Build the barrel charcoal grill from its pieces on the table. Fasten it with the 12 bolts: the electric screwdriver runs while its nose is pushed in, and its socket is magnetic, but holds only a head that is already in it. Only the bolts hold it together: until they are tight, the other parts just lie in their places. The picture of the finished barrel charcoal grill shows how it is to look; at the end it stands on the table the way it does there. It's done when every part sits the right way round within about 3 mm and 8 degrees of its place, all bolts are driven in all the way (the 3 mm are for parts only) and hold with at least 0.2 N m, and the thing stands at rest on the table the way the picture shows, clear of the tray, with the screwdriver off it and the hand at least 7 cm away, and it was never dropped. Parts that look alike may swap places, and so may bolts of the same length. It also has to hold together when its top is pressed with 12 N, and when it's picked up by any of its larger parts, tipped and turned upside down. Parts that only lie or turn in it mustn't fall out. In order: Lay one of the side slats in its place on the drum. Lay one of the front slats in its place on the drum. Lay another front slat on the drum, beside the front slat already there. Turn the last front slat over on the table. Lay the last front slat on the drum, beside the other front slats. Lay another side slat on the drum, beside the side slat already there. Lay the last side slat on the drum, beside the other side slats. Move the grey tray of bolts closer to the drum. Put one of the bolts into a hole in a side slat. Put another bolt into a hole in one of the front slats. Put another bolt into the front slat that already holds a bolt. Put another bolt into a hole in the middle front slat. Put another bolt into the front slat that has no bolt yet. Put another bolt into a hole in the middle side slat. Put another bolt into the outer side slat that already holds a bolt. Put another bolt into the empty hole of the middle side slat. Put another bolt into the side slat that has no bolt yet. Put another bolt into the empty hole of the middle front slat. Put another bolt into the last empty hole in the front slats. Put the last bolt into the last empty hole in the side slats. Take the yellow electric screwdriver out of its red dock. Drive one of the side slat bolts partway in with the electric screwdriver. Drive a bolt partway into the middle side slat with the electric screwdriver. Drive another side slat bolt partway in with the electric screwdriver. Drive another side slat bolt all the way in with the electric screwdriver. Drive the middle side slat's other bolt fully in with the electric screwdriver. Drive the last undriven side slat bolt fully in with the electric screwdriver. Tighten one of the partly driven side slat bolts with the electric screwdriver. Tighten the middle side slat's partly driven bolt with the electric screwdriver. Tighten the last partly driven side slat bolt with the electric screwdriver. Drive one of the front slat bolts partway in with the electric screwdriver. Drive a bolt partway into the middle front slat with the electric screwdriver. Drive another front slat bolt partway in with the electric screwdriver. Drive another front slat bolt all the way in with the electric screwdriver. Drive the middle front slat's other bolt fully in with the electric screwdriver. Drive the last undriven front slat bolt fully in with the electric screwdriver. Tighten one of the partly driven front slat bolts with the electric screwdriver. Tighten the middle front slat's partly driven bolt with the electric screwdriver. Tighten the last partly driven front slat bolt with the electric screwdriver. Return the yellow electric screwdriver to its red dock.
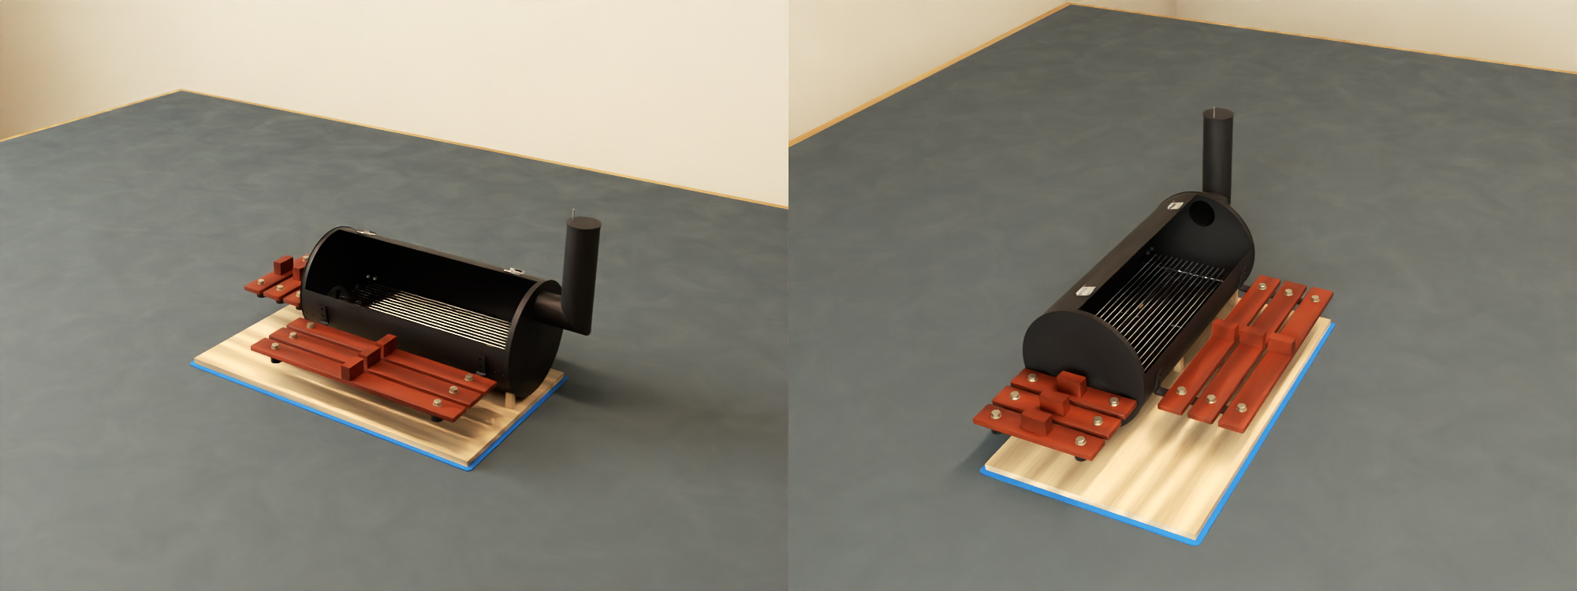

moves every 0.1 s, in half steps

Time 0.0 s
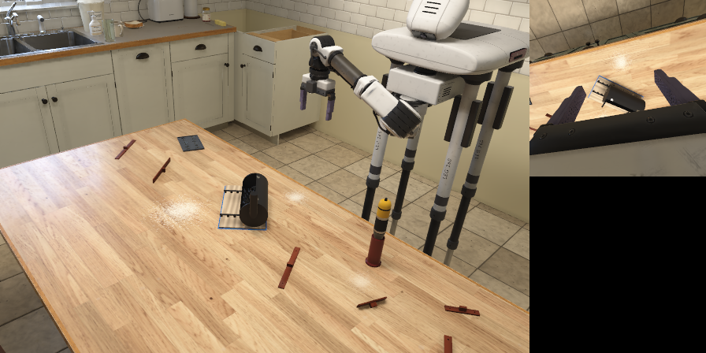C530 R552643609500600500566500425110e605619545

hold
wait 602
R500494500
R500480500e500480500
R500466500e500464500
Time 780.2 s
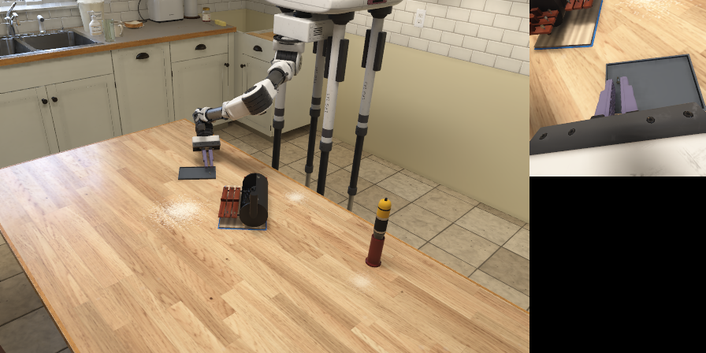C530 R455716639518561423403500477011e501638628

R505514479
R503514490
R500512498
R500508500
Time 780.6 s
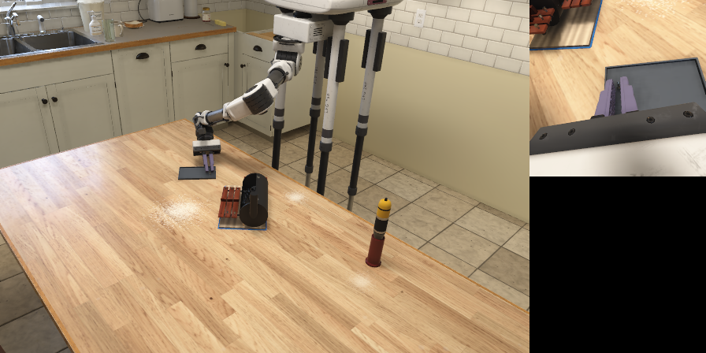C530 R456719636519561423403500476011e502638627

hold
hold
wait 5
R502500498
R502500498500500500497
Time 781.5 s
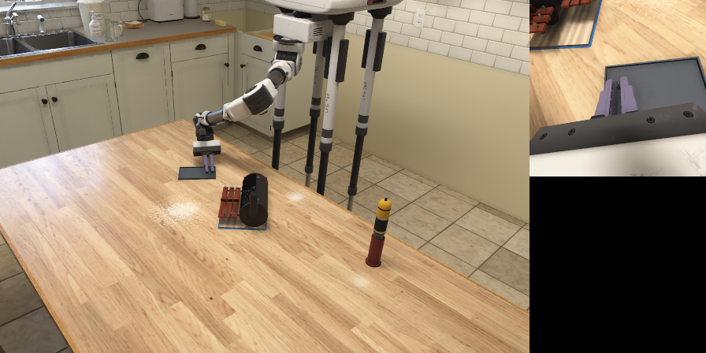C530 R456719636519561423403500476011e502638627

hold
hold
hold
hold
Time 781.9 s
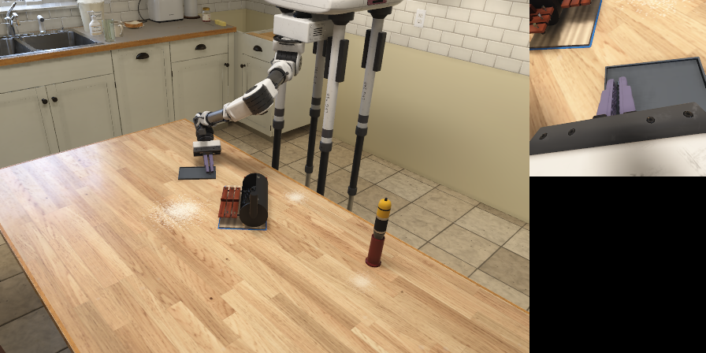C530 R456719636519561423403500476007e502638627

R500500500500500500497
hold
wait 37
R500494500
R500484500
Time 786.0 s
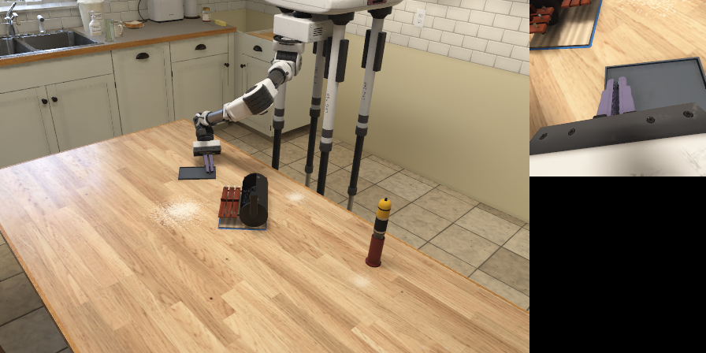C530 R456719636519561423403500476006e502638627

R501466494504506499500
R502446484508518501500
R505444475512528502500
R508460471514532502500e570422482
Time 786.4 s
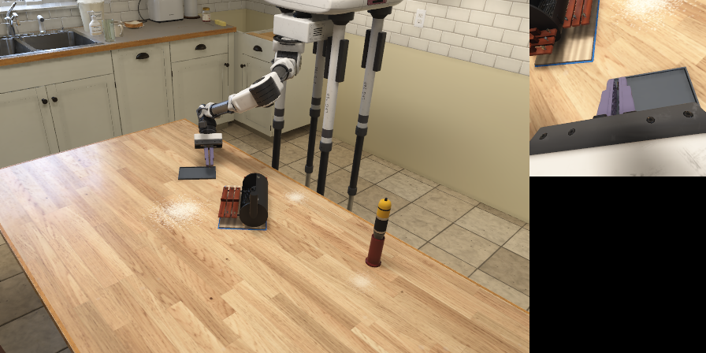C530 R457710633510566425401500488006e510627624

R507476465514534500500
R507484463516534500500
R509486460516534500500
R509488460516536498500
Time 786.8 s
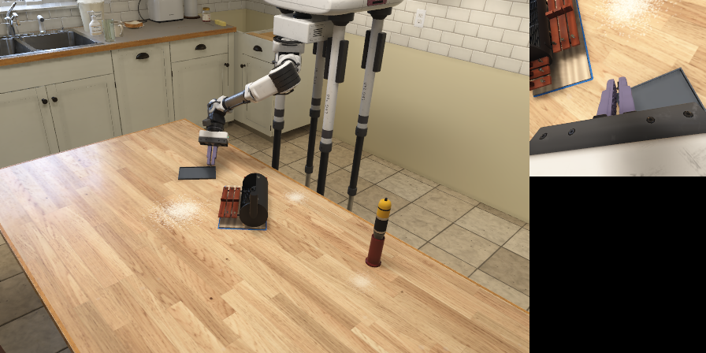C530 R458705625492574433401500512006e527614622

R508492458516536496500
R508494458516534496500e572448512
R510494456516534496500e573462514
R512494454515534494500e577482513
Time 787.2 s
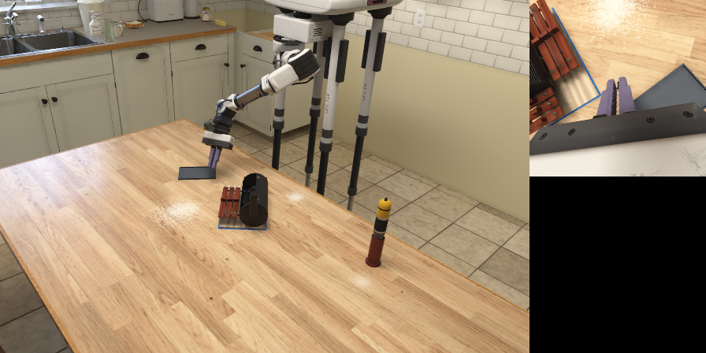C530 R460704616479581446407501538006e543604625

R511496452513536494500e570492512
R509498452513536494500e556494512
R508496454513536492500e542494512
R510498454513534490500e534502509
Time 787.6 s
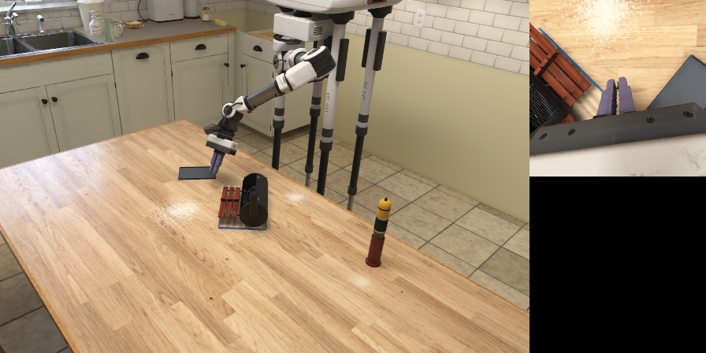C530 R462703606471587461420500560006e555602627

R509496452510534488500e529512506
R509498452510536488500
R510498454510536488500e502500502
R507498452510536488500
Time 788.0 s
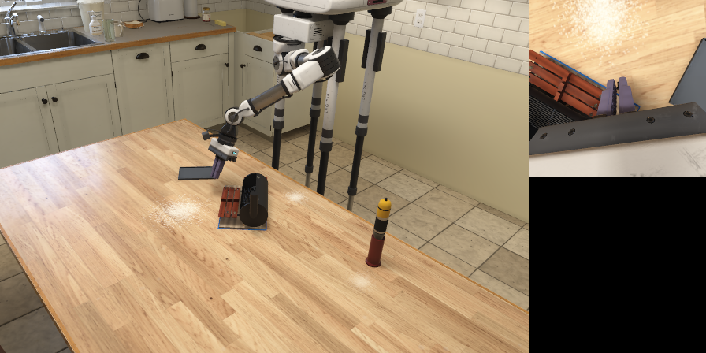C530 R465702596470592476438501578006e558603628

R510500454508536489500
R509500452506536487500
R510500454506536485500
R510500454506536485500
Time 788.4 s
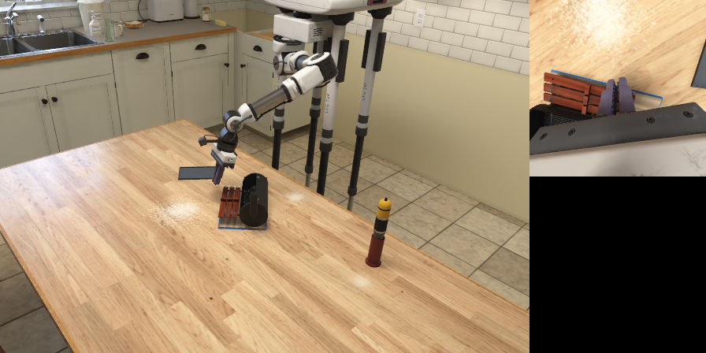C530 R467702586475596488460500592006e556608627

R510500454506536485500
R512502454504534483500
R510502454502534484500
R510500454500536486500
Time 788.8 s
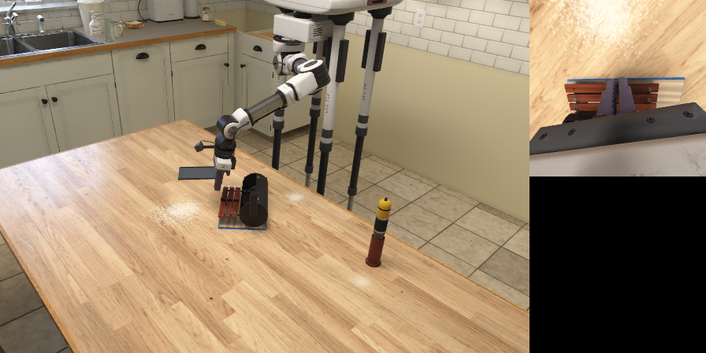C530 R469703576484599497485500599006e550614624

R510500456500536484500
R510502456500534484500
R508502458498534484500
R508502458498534484500
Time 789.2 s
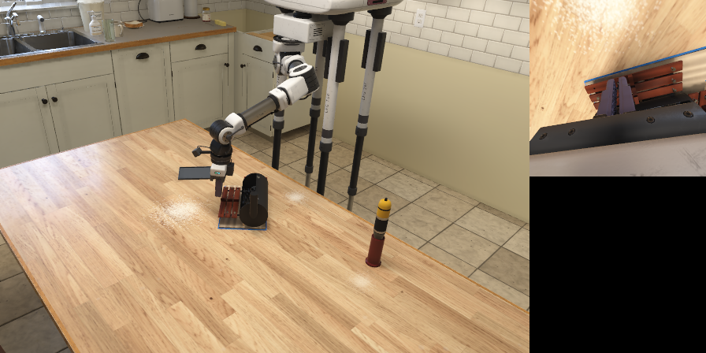C530 R471703567495600500511500599006e541618622

R509502460496536484500
R509504462496536484500
R507506465494534485500
R505508467494532485500
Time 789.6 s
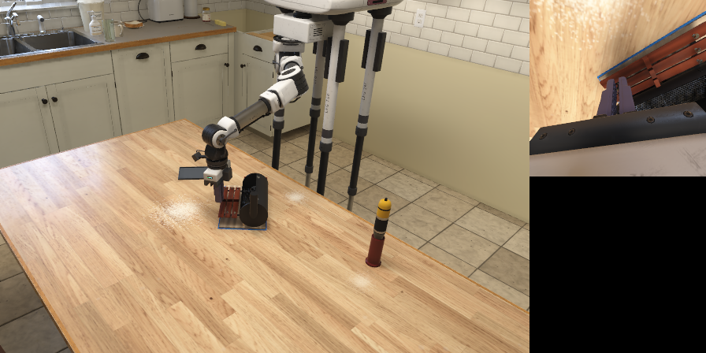C530 R473703559506600498536500593006e531620621

R505508475494528489500
R504510483495522493500
R503510490495512495500
hold
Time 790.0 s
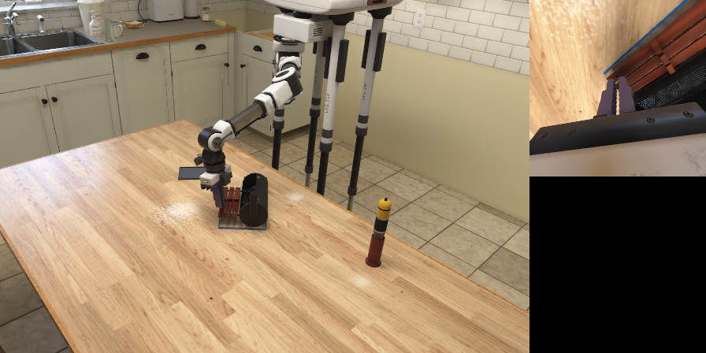C530 R474705555512599493551500586006e527622622

hold
R500500500500500500500
hold
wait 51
R500506500
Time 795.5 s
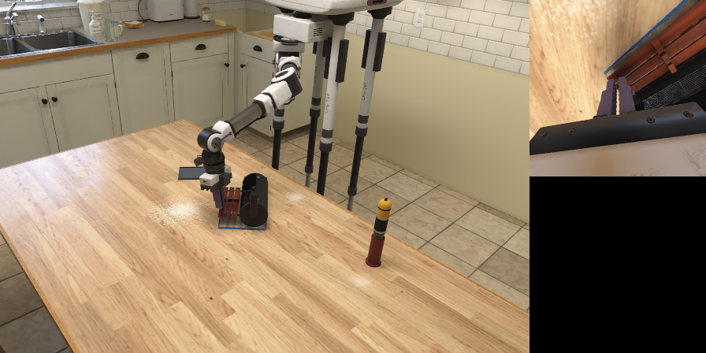C530 R474706555512599492551500586006e527622622

R500514500
R498518502
R498518502
R500514500
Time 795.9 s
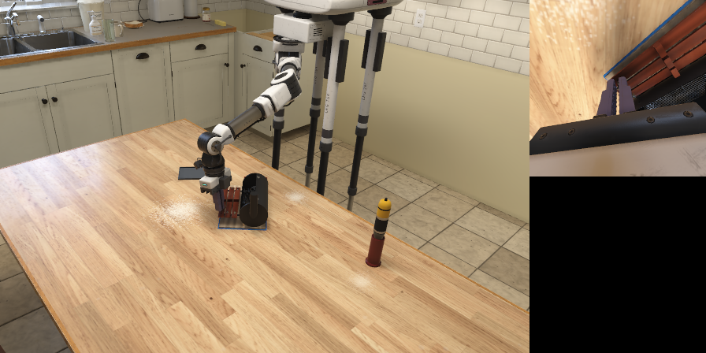C530 R473709555512599493551500586006e526624622

R500508498
R500504500
hold
R502502500
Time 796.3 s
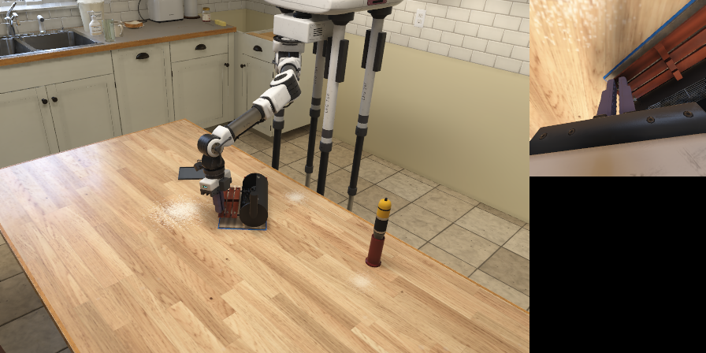C530 R473710555512599492551500586006e526625622

hold
R502502498
R502502498500500498500
R500502500495500491500
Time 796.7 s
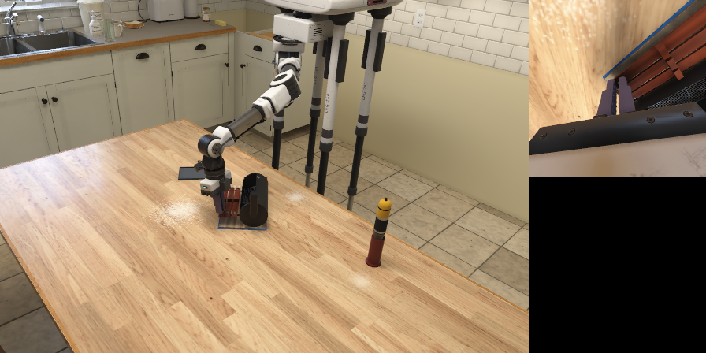C530 R474711554513599492551500586006e526625622

R498500500490500483500
R498500502485500478500
R496500503487500478500
R498500500492500485500
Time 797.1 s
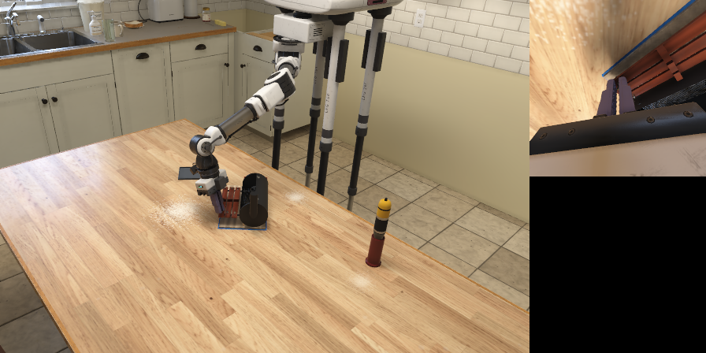C530 R473711555526595484551500586006e520624622

hold
R502500500
hold
hold
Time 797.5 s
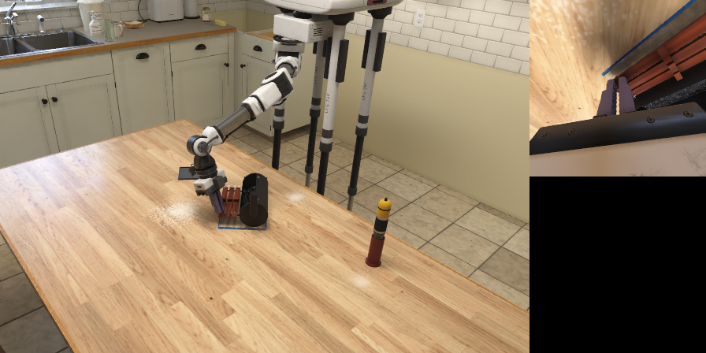C530 R473711555529594483551500586006e519624622

R500500500500500500505
hold
hold
hold
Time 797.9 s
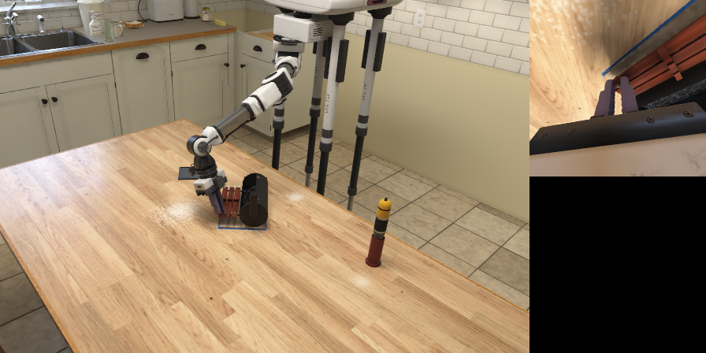C530 R473711555529594483551500586011e519623622

hold
hold
hold
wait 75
R500498500
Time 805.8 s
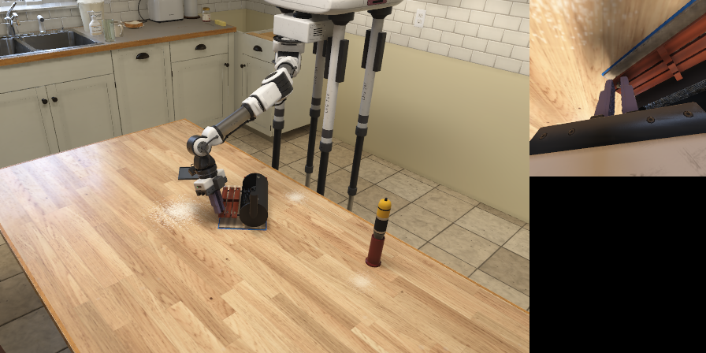C530 R473711555529594483551500586011e519623622

R500478500
R500452500
R500424500
R500408500
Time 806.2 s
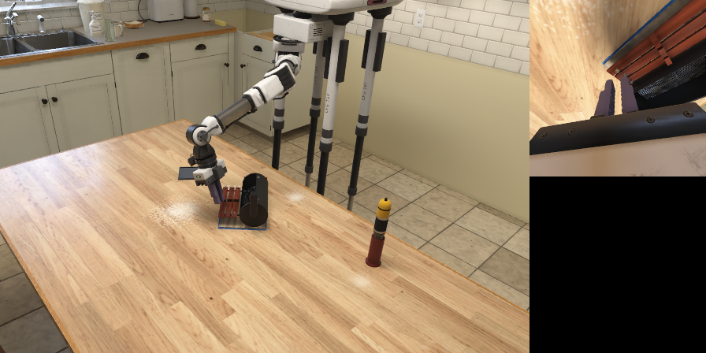C530 R473702555529594482551501586011e520618622

R500402500
R498404502
R500406500
R500412500
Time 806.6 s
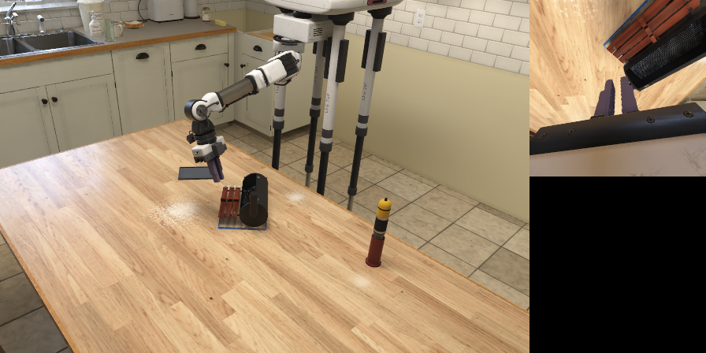C530 R473678555529594482551501586011e522607624

R502434500
R502458500
R500480498
hold
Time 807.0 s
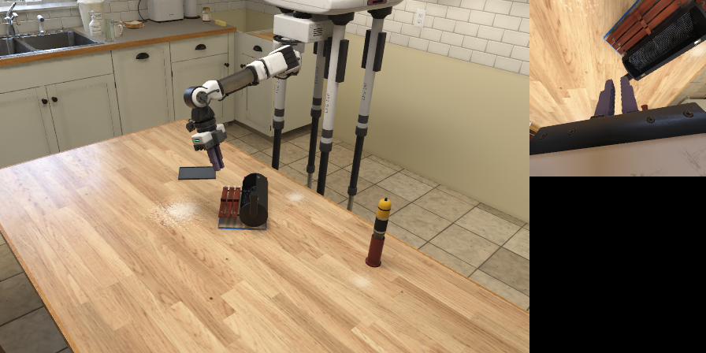C530 R473670555529594483551500586011e523602625

R500500500
hold
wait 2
B500503500
B500508500
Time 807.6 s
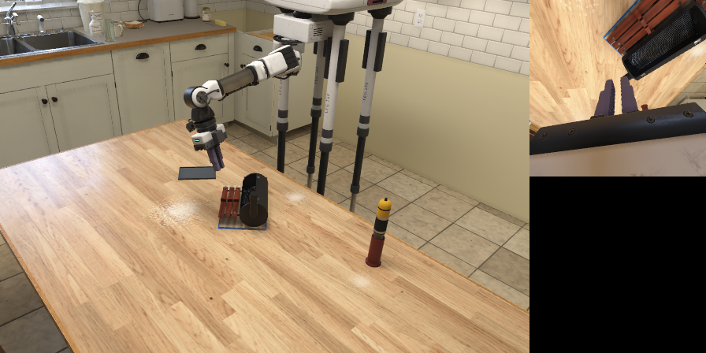C530 R474670554529594483551500586011e523602625

B500514500
B500520500
B500524500
B500528500
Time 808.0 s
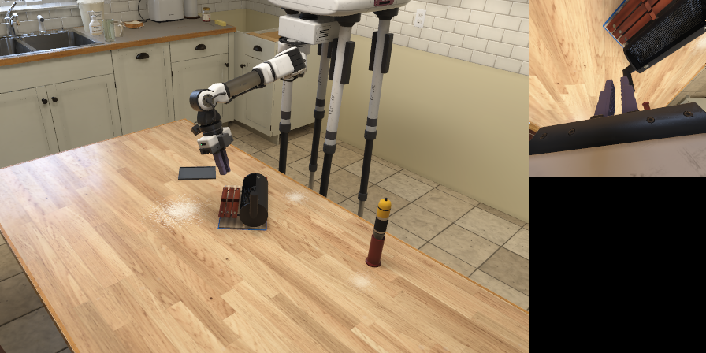C530 R479670549529594483551500586011e528602619

B500532500
B500536500
B500538500
B500540500
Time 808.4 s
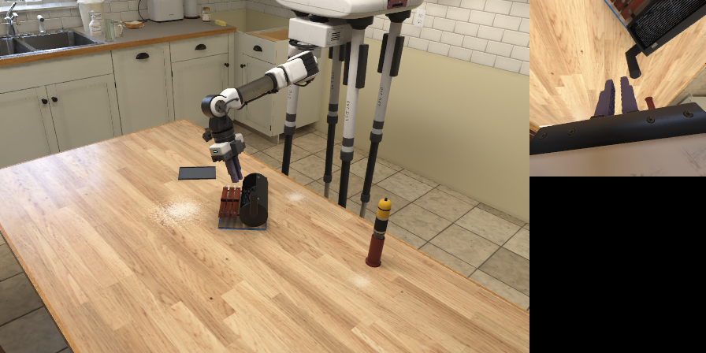C530 R490670536529594483551500586011e538602608

B500542500
B500544500
B500544500
B500543500
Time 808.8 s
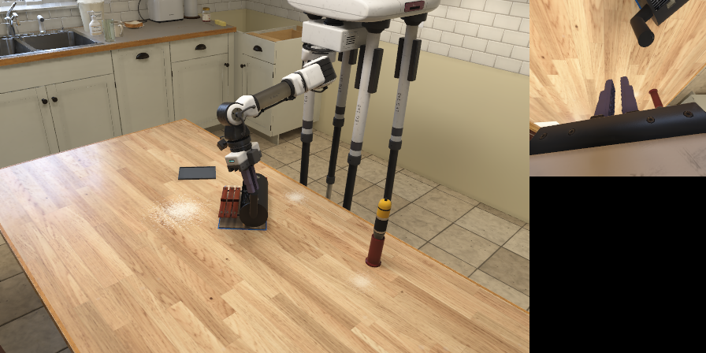C530 R503670522529594483551500586011e550602595

B500542500
B500541500
B500538500
B500535500
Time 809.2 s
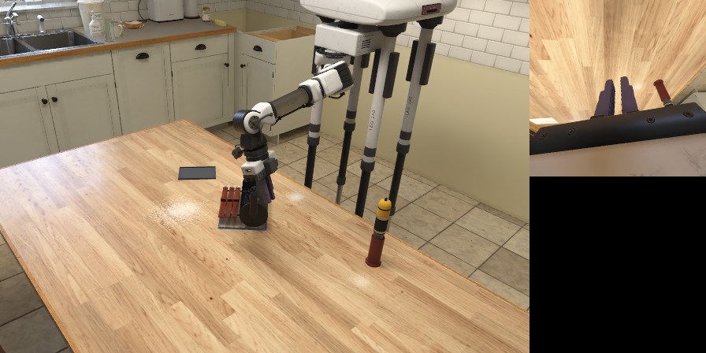C530 R514671510529594483551500586011e562602582

B500532500
B500528500
B500524500
B500519500
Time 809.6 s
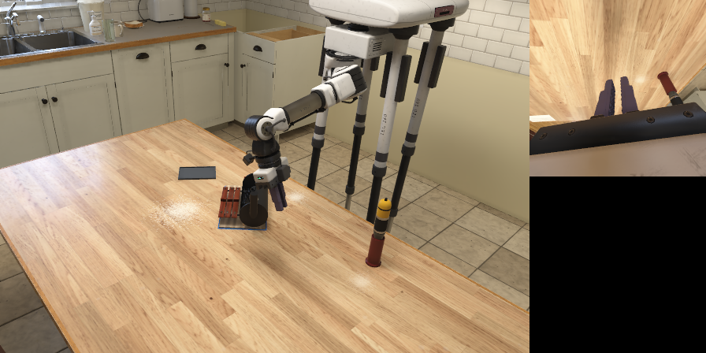C530 R522670501529594483551500586011e570602572

B500514500
B500509500
hold
hold
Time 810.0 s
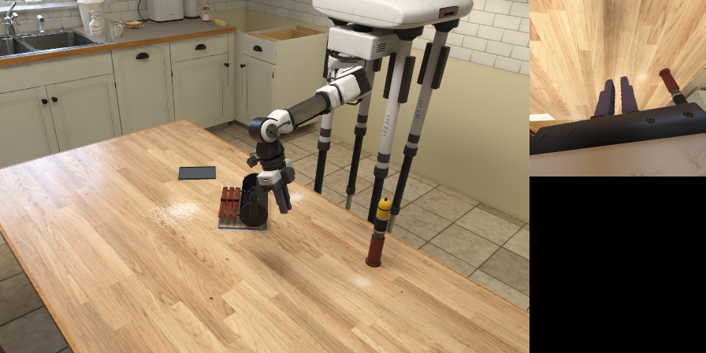C530 R524670499529594483551500586011e573602569

hold
hold
hold
hold
hold
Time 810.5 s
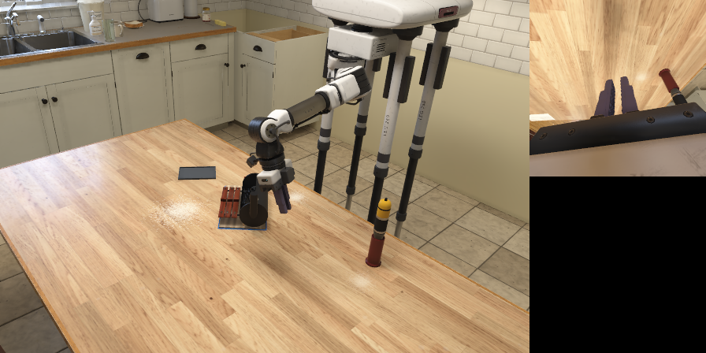C530 R524670499529594483551500586011e573602569

hold
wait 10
R500498500
R500490500
R504478499
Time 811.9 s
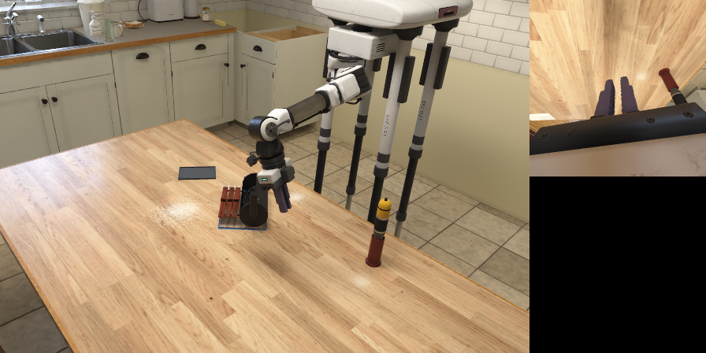C530 R524669499529594483551500586011e573601569

R523458503503494504500
R545444506503486508509
R572450508505482509500
R589470512506480511525
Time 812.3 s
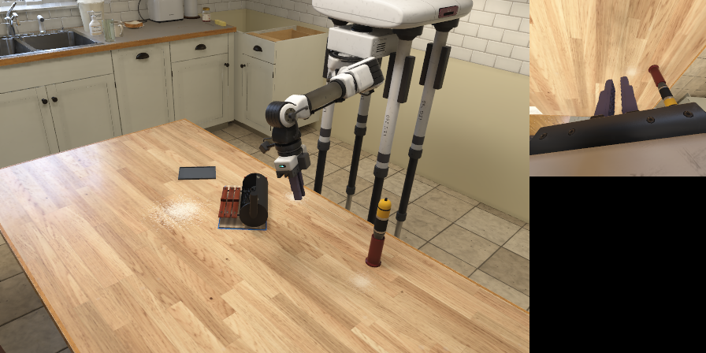C530 R535659501525596488542500591011e582595571

R597486513506478513500e598490510
R599492514506478511540e604510509
R599496514506478511500
R597498513506480511524
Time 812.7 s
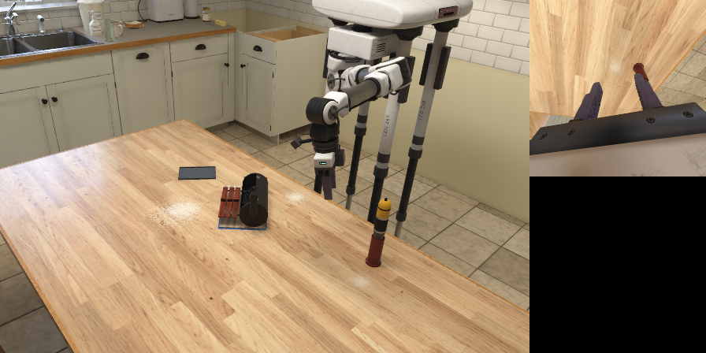C530 R556658504518598494527501596059e603595574

R597500515504480512500
R597500515504480512505e591518528
R597500513504480512500
R595502513504478514500
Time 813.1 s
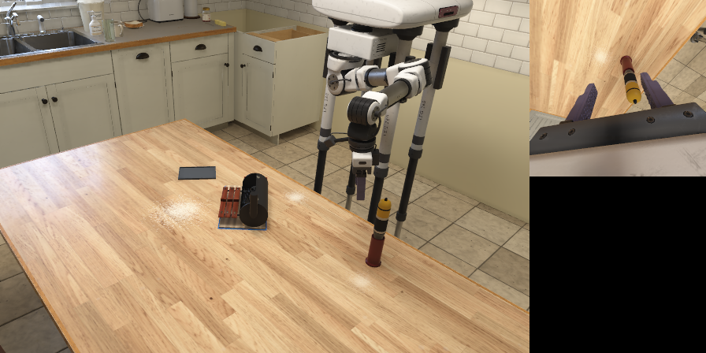C530 R577658507509600499513500599070e622597580

R593502513502478514500
R585504512502480512500
R564508507501484508500
R539510505501488506500
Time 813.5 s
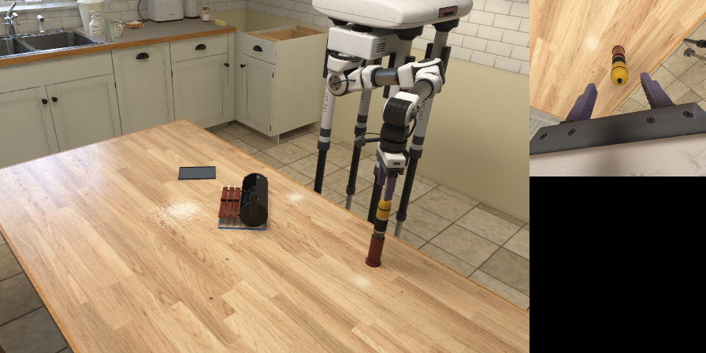C530 R592659509501600500499500600070e635598588

R519506503501494504500
hold
R500500500
hold
hold
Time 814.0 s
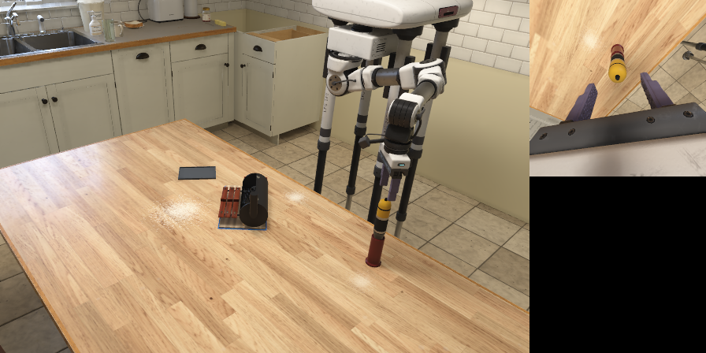C530 R594659509500600500497500600070e636599589

hold
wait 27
R500512500
R502530500
R502552500500500500495
